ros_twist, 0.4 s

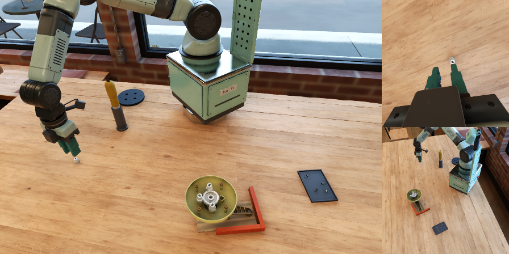R 536 -9 80, -1 0 -100, 53 -85 0, 24. Camera 496 680 667, -39 -63 -67, -83 55 -4

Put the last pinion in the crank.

twist: {linear: {x: 0.009, y: -0.030, z: -0.043}, angular: {x: 0.01, y: -0.02, z: -0.05}}
gripper: {position: 0.024}
